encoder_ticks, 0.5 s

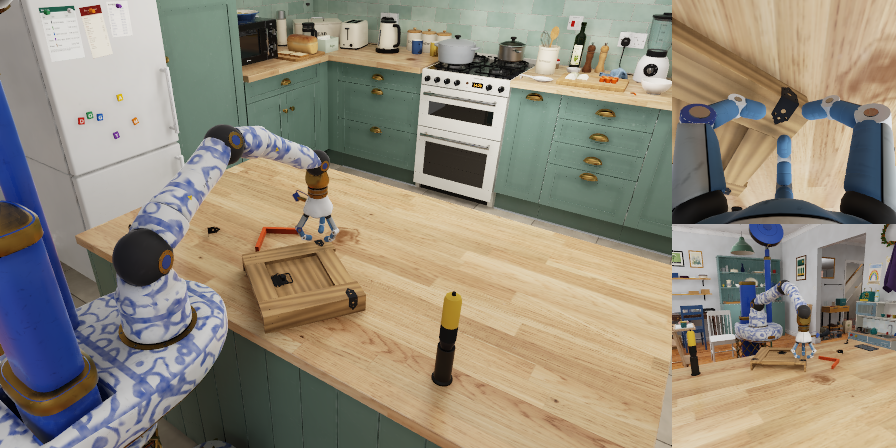R joints -18 63 -29 63 30 60 21, 660 32 72, 1 0 -100, 83 -55 1, 44, tips 0 -30 133, 26 15 133, -26 15 133. Torso joints 531. Base. Camera -385 -788 868, 71 51 -49, 58 -81 0
1846,2766,1713,2770,2393,2732,2286,44,0,-30,133,26,15,133,-26,15,133,531,0,0,2048

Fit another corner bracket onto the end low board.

1906,2765,1756,2740,2347,2741,2075,44,0,-30,133,26,15,133,-26,15,133,531,0,0,2048
